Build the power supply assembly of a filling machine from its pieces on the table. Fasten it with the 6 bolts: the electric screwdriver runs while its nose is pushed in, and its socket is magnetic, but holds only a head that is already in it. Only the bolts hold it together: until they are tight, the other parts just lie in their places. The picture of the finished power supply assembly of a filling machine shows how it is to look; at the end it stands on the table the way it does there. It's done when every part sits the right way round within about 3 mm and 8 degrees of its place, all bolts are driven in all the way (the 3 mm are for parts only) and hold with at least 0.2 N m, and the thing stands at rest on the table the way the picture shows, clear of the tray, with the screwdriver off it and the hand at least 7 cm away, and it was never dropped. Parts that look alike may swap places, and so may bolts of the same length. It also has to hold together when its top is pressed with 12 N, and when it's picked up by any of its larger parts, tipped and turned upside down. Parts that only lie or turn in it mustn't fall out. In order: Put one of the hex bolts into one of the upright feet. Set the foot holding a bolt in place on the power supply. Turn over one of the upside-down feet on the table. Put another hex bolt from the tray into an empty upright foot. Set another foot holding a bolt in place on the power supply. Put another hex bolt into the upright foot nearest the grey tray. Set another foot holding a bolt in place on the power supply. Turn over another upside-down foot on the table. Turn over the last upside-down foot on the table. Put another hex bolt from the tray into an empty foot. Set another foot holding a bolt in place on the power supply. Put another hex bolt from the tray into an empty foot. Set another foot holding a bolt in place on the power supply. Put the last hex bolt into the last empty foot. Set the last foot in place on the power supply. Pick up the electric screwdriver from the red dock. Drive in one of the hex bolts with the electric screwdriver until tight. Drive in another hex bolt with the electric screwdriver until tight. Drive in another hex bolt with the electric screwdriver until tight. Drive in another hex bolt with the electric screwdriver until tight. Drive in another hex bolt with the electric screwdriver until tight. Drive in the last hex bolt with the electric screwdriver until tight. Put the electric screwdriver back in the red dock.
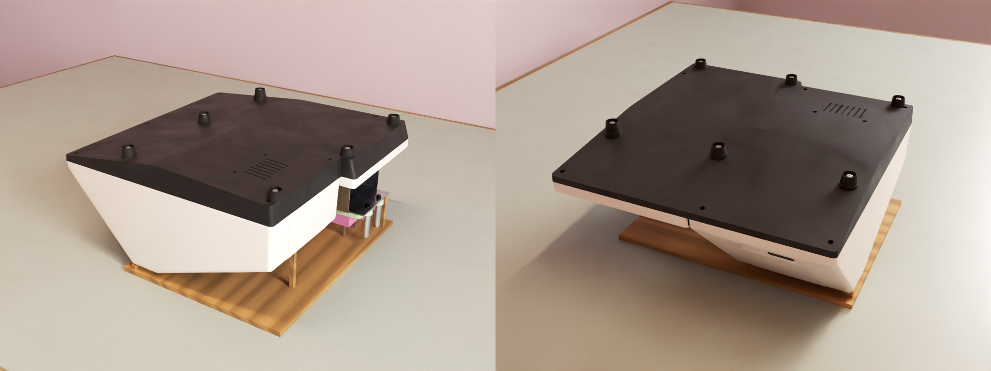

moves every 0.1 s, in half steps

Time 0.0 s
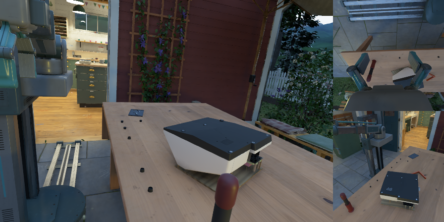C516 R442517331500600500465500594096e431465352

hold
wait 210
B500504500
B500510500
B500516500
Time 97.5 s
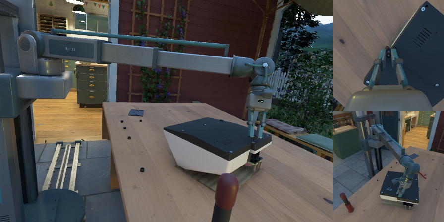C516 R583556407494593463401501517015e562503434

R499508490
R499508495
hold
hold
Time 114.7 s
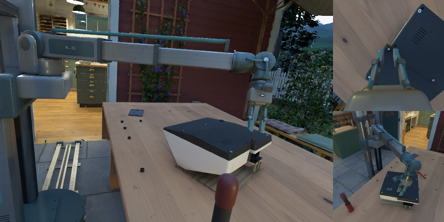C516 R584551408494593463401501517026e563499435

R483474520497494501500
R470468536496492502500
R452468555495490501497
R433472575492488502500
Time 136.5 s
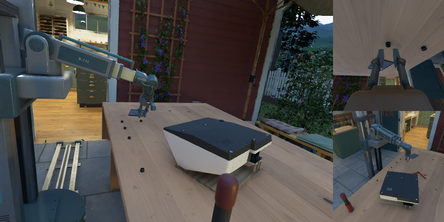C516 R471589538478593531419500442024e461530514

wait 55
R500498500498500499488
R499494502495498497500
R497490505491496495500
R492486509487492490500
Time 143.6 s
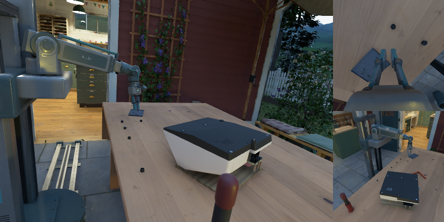C516 R460583554519597485438500421012e431522547

R472500544476480465500
R471500546476480465500
R471502546477480464500
R471504546479482465500
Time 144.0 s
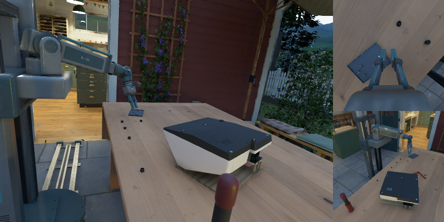C516 R455583561539589475447500415012e418526557

R472508544480482463500
R472508544483480462500
R473512542482480464500
R476512537485482466500
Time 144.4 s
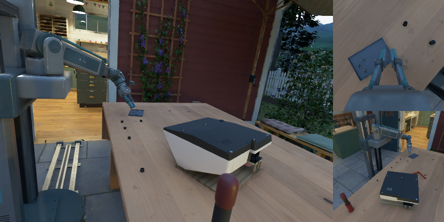C516 R451584568559576471456500410012e406533564

R479514532486486469500
R483514525488488472500
R486516520492490479500
R490516513494490483500
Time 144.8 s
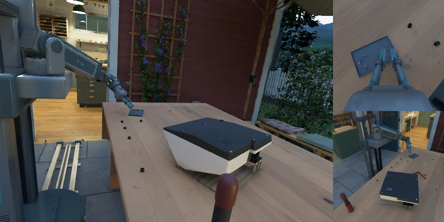C516 R448587572572563471463500407012e397541568

R495514509495492488500
R498510503496494491500
R499506502
hold
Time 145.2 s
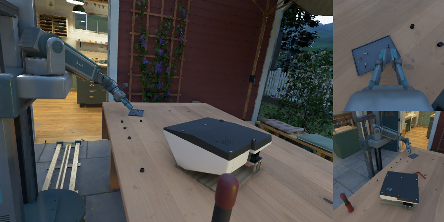C516 R447588573577558472466500406012e395545569

hold
hold
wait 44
R505504499
R514508496500502500500
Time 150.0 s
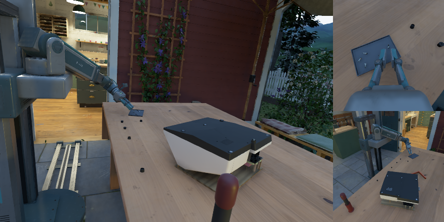C516 R448589573577558472466500406012e395545569

R523512493
R531516490500504500500
R534518490
R532518489
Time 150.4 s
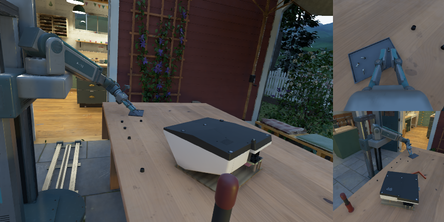C516 R452591572576558471464500407012e399547568

R529518489500502500500
R526514492
R520514493
R515512495500502500500
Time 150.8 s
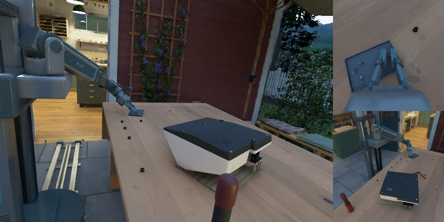C516 R456593571576558471464500407012e402549568

R509512496
hold
hold
hold
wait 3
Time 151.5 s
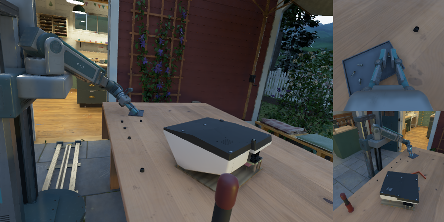C516 R457595570576558470463500407012e404551568

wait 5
R500502500
R500504500
hold
R500504500
R500504500
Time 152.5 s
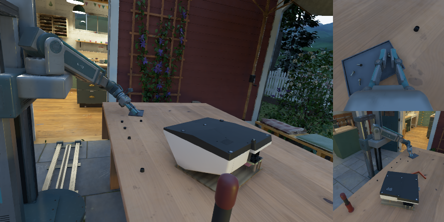C516 R457595570576558470463500407012e404551568

R500504500
R500504500
R500504500
hold
R502504501500500500494
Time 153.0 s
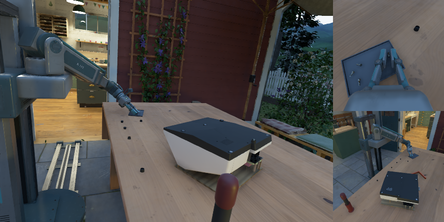C516 R457596570576557470463500407012e403551568

R502504501500500500494
R502504501500500500494
R501502503500500500493
R499500502
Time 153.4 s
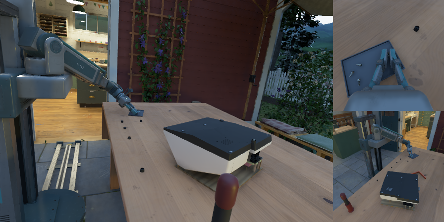C516 R457596570576557470463500407006e403552568

hold
hold
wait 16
R500492500
R500480500
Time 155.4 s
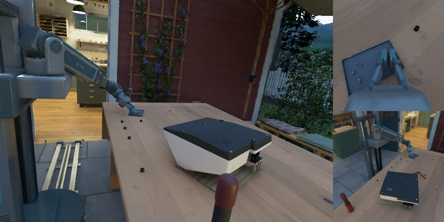C516 R457595570576557470463500407006e403551568

R505472496502500504500
R508466493506502510500
R518464481509504519500
R528460468512506528500
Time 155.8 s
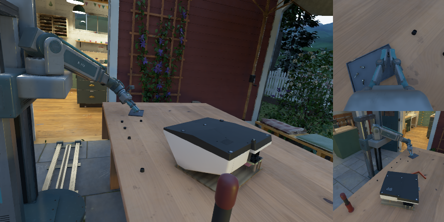C516 R459590569572563471462501408006e405545567

R538462450515508534500
R545464438516508537500
R549468429517508538500
R548470422517508538500
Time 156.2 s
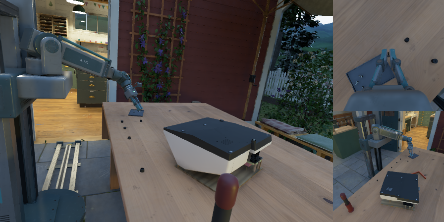C516 R465585559556579474458500409006e417533557

R543472414520510537500
R540474408520510537500
R537474401519512534500
R535474396518512533500
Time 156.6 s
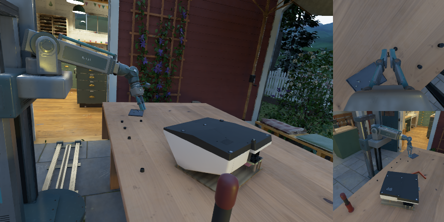C516 R472581544537591481452501412006e430524543

R531472391518512533500
R526472388519512532500
R524472384519512532500
R521474380518512529500
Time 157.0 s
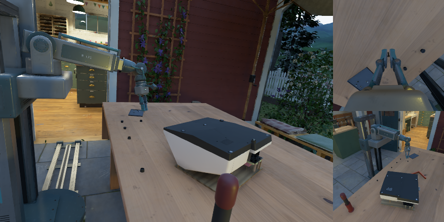C516 R476576527520597489447501415006e441517525

R520474378517512526500
R516474373515512525500
R514472369516512523500
R510472367515512522500
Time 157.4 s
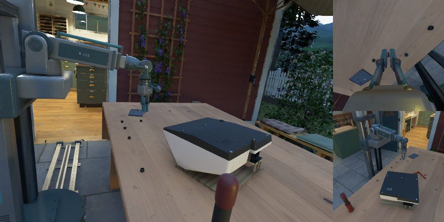C516 R479572507505600497441501419006e451513506

R509472366514512520500
R509472366512512519500
R507474365512512516500
R507476365510512515500
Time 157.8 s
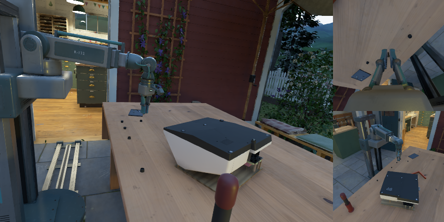C516 R480568486495600505436501423006e457509485

R503476363511512513500
R502478362509512512500
R500480361507512511500
R499482358507512508500
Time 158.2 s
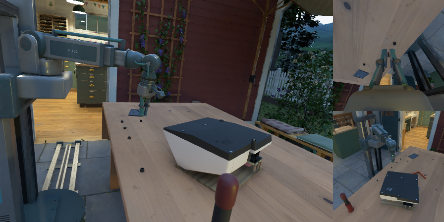C516 R480564464490599511431501428006e461507465

R502486358507510508500
R503488356505510507500
R508492356505510507500
R512496356503512506500
